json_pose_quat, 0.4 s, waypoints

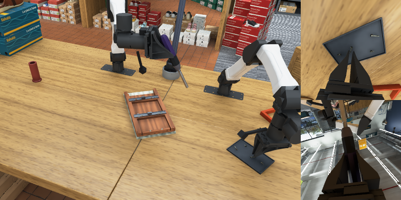R 384 84 318, -15 99 5, -99 -16 1, 27. L 469 459 27, 0 -1 -100, -92 -40 0, 10. Camera 1211 289 725, -77 -26 -59, -34 94 3
{"right": {"position": [0.384, 0.084, 0.318], "rotation": [0.468, -0.519, 0.451, 0.555], "gripper": 0.027}, "left": {"position": [0.469, 0.459, 0.027], "rotation": [0.002, 0.837, -0.547, 0.002], "gripper": 0.010}}

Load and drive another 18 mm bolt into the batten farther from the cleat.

{"right": {"gripper": 0.017}, "left": {"position": [0.470, 0.460, 0.018], "rotation": [-0.003, 0.837, -0.547, 0.006]}}
